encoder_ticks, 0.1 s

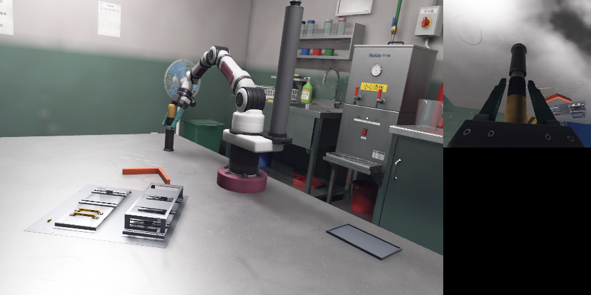R joints 98 57 60 1 92 -150, 45 -494 119, 48 13 -86, -26 97 0, 48. Camera 711 862 376, -57 -79 -22, -82 56 10
3164,2695,2730,2054,3096,336,48

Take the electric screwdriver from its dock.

3164,2695,2730,2054,3096,336,15
